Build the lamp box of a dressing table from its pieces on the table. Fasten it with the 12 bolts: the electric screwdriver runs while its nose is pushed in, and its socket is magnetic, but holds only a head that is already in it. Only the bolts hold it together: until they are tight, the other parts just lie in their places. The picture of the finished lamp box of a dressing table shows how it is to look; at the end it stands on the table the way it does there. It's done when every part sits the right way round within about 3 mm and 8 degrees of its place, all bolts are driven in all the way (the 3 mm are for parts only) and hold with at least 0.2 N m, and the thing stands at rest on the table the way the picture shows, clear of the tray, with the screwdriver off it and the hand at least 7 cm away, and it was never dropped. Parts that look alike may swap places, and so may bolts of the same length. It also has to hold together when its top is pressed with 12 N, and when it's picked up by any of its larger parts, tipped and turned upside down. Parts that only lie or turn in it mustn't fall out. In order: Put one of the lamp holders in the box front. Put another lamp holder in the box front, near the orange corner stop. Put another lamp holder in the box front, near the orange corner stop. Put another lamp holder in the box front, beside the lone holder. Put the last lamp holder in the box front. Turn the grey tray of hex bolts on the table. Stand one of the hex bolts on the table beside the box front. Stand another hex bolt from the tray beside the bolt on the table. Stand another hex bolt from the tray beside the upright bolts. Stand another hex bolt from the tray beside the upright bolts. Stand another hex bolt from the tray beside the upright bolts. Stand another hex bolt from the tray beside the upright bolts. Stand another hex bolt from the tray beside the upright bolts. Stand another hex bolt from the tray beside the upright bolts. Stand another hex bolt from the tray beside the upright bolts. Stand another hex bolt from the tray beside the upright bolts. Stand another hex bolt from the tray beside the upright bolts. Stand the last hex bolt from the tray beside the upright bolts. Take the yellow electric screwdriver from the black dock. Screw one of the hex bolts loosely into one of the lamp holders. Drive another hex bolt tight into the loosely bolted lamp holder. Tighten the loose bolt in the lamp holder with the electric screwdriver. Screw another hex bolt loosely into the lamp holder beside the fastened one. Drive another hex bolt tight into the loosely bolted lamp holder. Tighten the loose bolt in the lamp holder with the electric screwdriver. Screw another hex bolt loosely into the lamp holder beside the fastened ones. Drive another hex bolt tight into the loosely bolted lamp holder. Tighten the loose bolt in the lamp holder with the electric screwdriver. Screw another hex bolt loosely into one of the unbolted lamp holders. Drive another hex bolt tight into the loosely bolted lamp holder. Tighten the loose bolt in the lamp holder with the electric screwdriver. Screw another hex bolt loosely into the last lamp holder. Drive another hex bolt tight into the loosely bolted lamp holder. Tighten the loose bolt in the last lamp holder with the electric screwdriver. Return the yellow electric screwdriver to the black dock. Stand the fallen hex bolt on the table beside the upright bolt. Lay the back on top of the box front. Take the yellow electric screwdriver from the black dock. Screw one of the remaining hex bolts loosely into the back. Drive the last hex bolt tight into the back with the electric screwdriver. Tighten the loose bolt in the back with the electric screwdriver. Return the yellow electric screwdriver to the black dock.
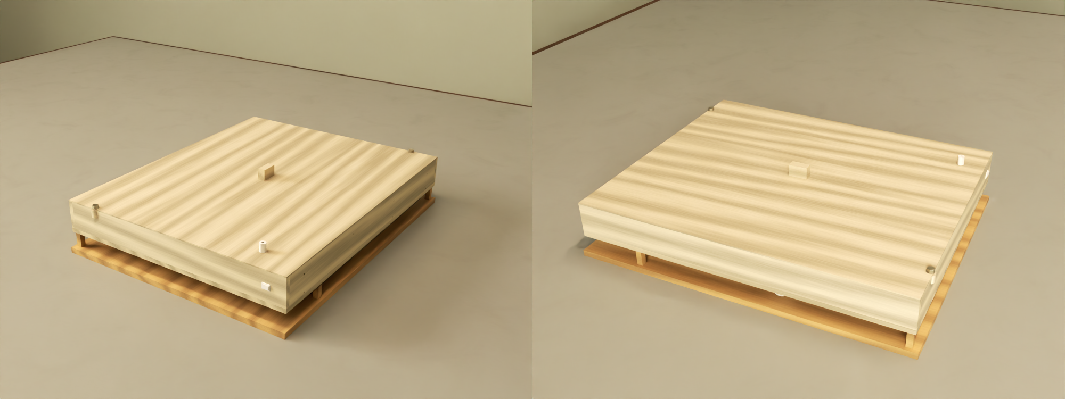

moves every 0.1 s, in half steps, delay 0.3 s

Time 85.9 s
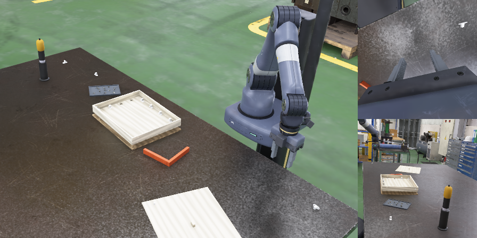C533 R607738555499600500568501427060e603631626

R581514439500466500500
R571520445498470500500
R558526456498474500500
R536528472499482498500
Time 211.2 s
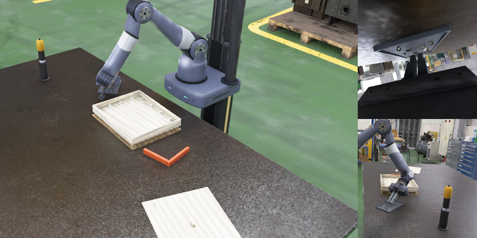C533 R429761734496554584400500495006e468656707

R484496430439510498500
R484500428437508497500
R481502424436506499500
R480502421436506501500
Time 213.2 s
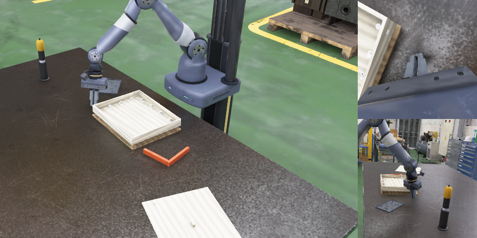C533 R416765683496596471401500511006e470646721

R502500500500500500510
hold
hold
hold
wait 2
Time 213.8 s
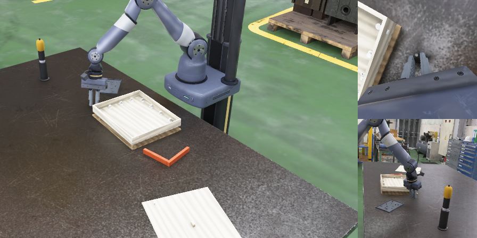C533 R417766683496596471401500511016e470646721

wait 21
R500496502
R500492502500500500504
R501480504
R504468507500500498500
R507468531511504488500
R511478558525510475500
R510486577534514469500
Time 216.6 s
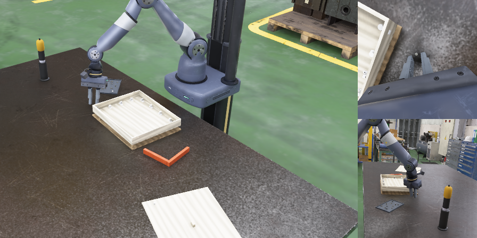C533 R417763684497596471401500512020e471645722

R511492581540514469500
R512496579546514470500
R511496575552516471500
R510498568553516476500
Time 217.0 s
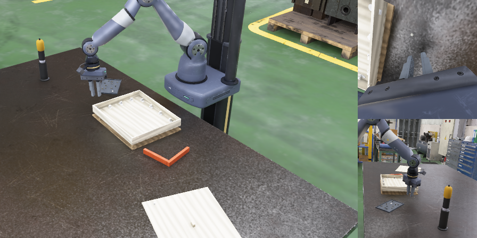C533 R418758697513599490403515521020e471644724

R511498564552516480500
R510498562554516482500
R510500560555516485500
R511502556555516486500
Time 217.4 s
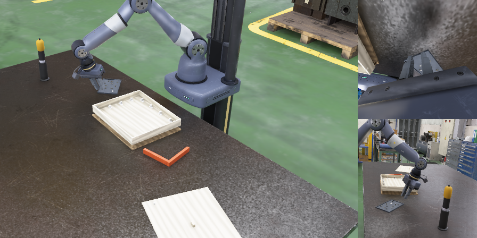C533 R421758712533592523411522539020e465651722

R510502554554514488500
R507504547550512489500
R506508536539510493500
R505510524526508496500
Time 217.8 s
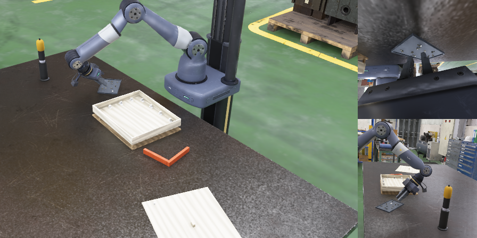C533 R423758725547572552419512557020e458661719

R503506511511504497500
R503504505504500499500
hold
hold
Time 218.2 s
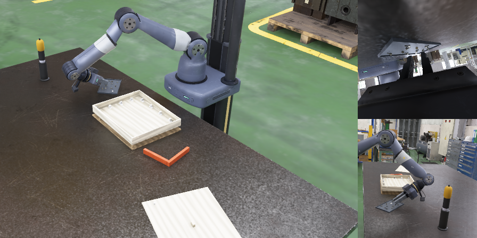C533 R423760732554554564424500564020e453672717

hold
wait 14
R501500502500500500490
R502502507
R506504510
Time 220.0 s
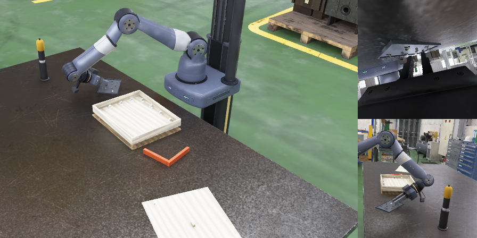C533 R424760732554554565423500564020e452673716

R505506512
R504508509
R502512507
R503512503
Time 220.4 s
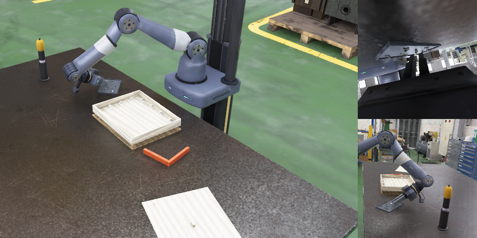C533 R424761733554554565423500564010e452673717

R502508500
R502504500
hold
hold
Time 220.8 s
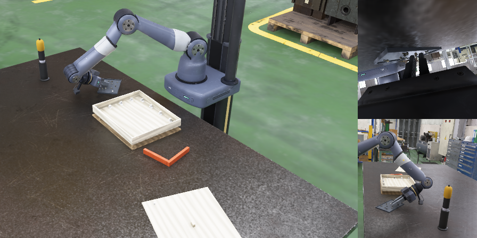C533 R424763734554554565423500564010e451674717

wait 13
R502500500500500500497
hold
hold
hold
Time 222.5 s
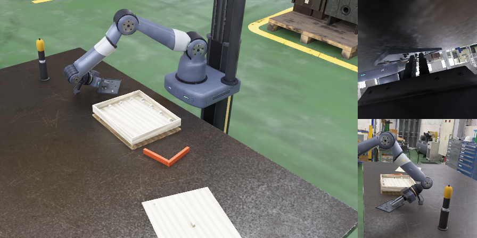C533 R424764734554554565423500564010e451675717

R500498500500500500497
hold
hold
hold
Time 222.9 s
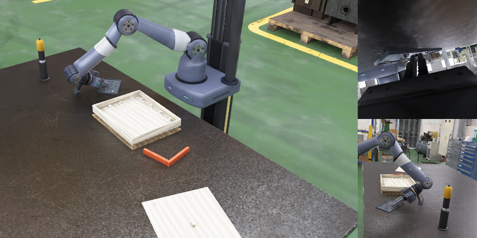C533 R424764734554554565423500564006e451675717

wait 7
R502494500
R502490500
R502486500
R502480500498500501500
R502478490486498505500
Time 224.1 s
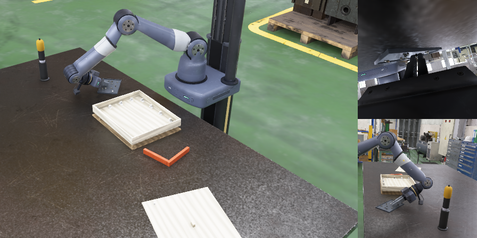C533 R424763734554553565423500564006e451675717

R500480473469494511500
R500486457453492517500
R499492446445490522500
R498498442445492524500
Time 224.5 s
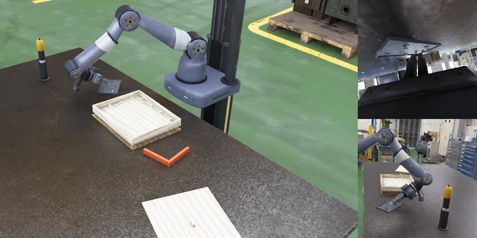C533 R424759732552560561422503563006e453670718

R497500436442494525500
R498502434444494528500
R498502430445496532500
R497504425448498535500
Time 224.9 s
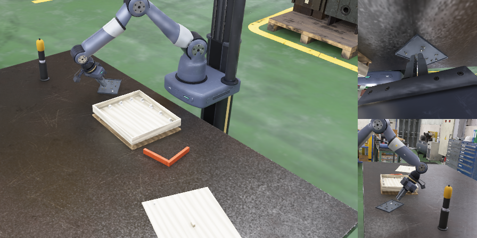C533 R424758720536586535417513554006e462655721

R497504419450498537500
R496506421456500539500
R496508431467500533500
R499510444477500527500
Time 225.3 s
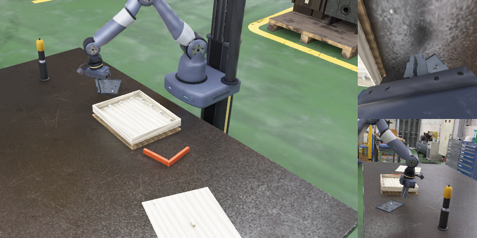C533 R423759704512599498412512546006e472643725

R501514463486502517500
R501516480492502508500
R499518494
R500514500
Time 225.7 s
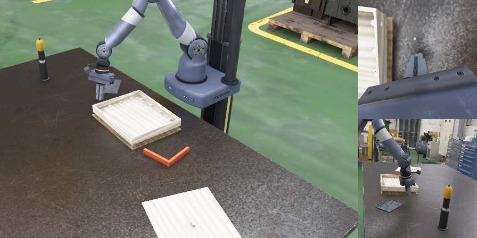C533 R422761690489597476410501544006e478639725

R502510500
R502506500
hold
hold
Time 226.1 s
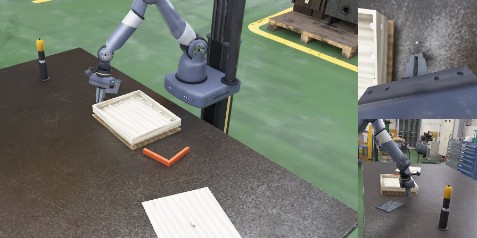C533 R422765688487596474411500545006e476641723

hold
hold
hold
R502500500500500500510
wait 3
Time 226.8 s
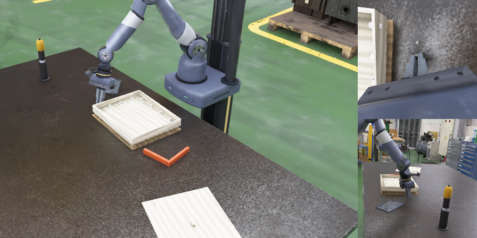C533 R422765688487596474411500545006e476641723

hold
hold
hold
R500498502
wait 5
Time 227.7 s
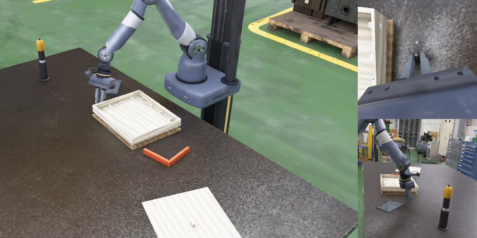C533 R422765688487596474411500545016e476641723

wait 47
R502496500
R502492500500500502504
R501480504501498502500
R500468508504496501500
R501468529516486504500
R502476552533474508500
R501486564543468508500
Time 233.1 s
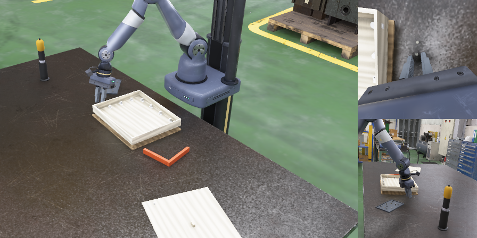C533 R422763688486596474410499544020e477640723

R499492564548466507500
R499494564550466508500
R500496562551468508500
R502498560551468508500
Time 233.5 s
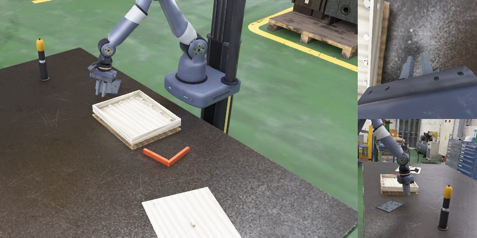C533 R422758698485599492405488527020e482636725

R500498558550468508500
R500498558551466508500
R500500558550468508500
R502500558550466506500
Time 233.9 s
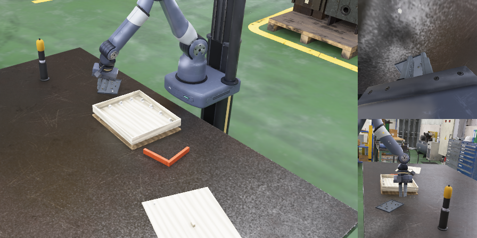C533 R422757711478594524403478497020e483636721

R502498558550466506500
R502500558550464506500
R500502558546464505500
R500506551538470503500
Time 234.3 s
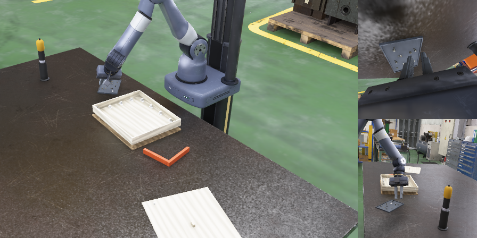C533 R422757724464579549409480465020e482639717

R500510543529476501500
R500510525516484500500
R502508511508492500500
hold
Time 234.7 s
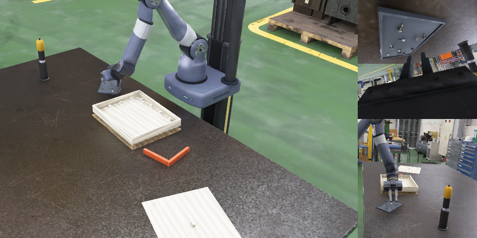C533 R423758736447559561422494438020e477644714

hold
hold
R500500502
hold
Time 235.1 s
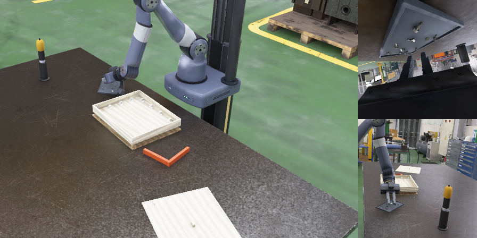C533 R423760739442554562427500432020e474646713

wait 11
R500500500500500500490
R498502501
R495506505
R494508507
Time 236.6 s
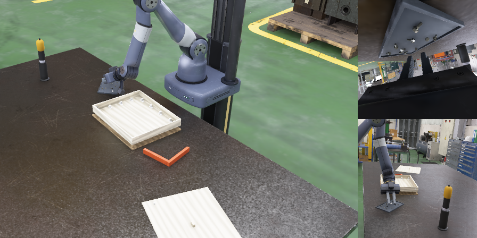C533 R422760739443554562427500432020e474646713

R492508506
R495510505
R500512502
R502510500
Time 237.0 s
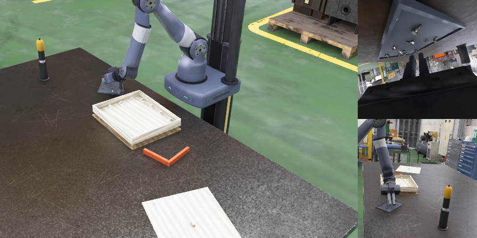C533 R421761740443554562427500432010e473647713

R500506500
hold
hold
hold
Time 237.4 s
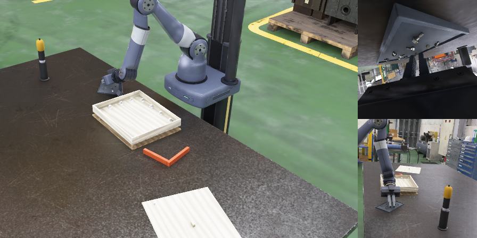C533 R421763740443554562427500432010e471650713

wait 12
R502500500500500500497
hold
R501500502500500500507
hold
hold
R500498500
R500498500500500500497
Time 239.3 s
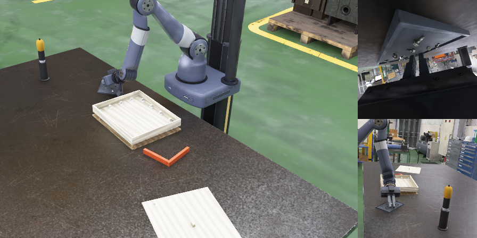C533 R421764740443554562427500432010e470650713

hold
hold
hold
hold
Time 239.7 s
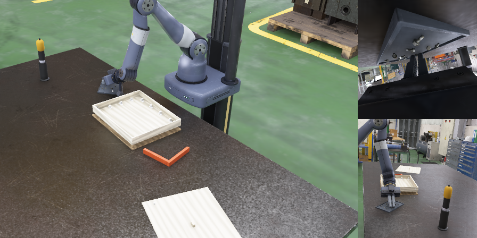C533 R421764740443554562427500432007e470650713

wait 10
R502496500
R502492500
R500490500
R500484502
R500478498498502500500
R504478484488512499500
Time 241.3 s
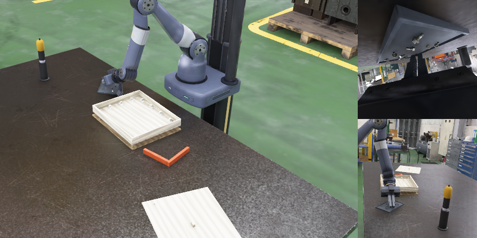C533 R421763740443554562427500432006e471649713

R506482468475522500500
R507488454464530497500
R508496449456534496500
R507498446452536493500
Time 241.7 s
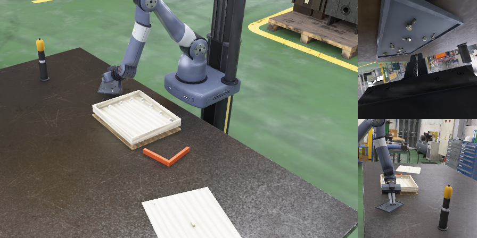C533 R421759739445556562424498435006e474645714

R506500448452534493500
R508502449452534493500
R508502449450532492500
R508502449450532492500
